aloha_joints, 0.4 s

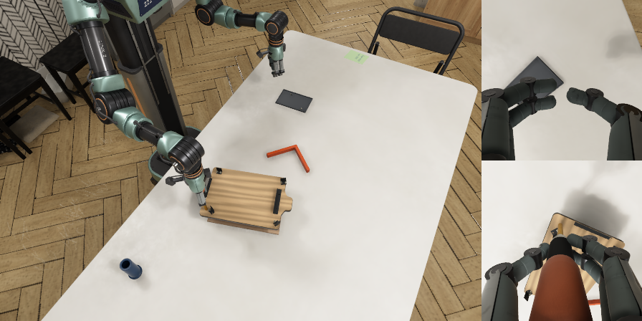R joints 22 27 76 27 -100 -142, 519 -428 199, -1 3 -100, -71 70 3, 19, tips 0 -22 145, 12 15 146, -12 13 146. L joints 1 3 100 3 -101 -40, 423 253 135, 0 1 -100, -76 66 1, 11, tips 0 14 130, 12 -14 131, -12 -14 131. Torso joints 869. Base. Camera 909 -742 1088, -32 45 -83, 85 52 -5
[0.017, 0.052, 1.747, 0.051, -1.762, -0.707, 0.09, 0.000, 0.014, 0.130, 0.012, -0.014, 0.131, -0.012, -0.014, 0.131, 0.391, 0.477, 1.328, 0.473, -1.752, -2.471, 0.15, 0.000, -0.022, 0.145, 0.012, 0.015, 0.146, -0.012, 0.013, 0.146, 0.869, 0.000, 0.000, 0.000]

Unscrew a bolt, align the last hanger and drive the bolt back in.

[0.016, 0.053, 1.747, 0.052, -1.761, -0.706, 0.08, 0.000, 0.014, 0.130, 0.012, -0.014, 0.131, -0.012, -0.013, 0.131, 0.392, 0.480, 1.339, 0.478, -1.759, -2.456, 0.03, 0.000, 0.009, 0.130, 0.012, -0.008, 0.136, -0.012, -0.015, 0.129, 0.870, 0.000, 0.000, 0.000]
